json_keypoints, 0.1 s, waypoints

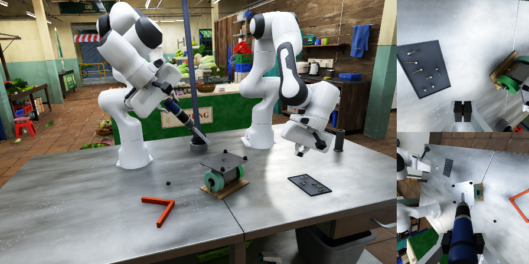R 470 -206 372, 0 64 -77, 31 -73 -61, 31. L 516 278 139, 1 -41 -91, -14 -90 40, 3. Camera 1300 -319 541, -92 23 -31, 25 97 -5
{"right": {"points": [470.1, -282.5, 464.9, 461.8, -187.2, 388.0, 477.6, -224.8, 356.9]}, "left": {"points": [515.1, 327.2, 248.8, 514.5, 267.9, 143.9, 517.7, 288.4, 134.7]}}

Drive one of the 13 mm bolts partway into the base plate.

{"right": {"points": [469.8, -281.5, 465.5, 466.7, -198.5, 378.3, 473.0, -213.2, 366.3]}, "left": {"points": [511.4, 328.6, 251.2, 512.6, 267.1, 147.7, 510.9, 285.1, 139.0]}}
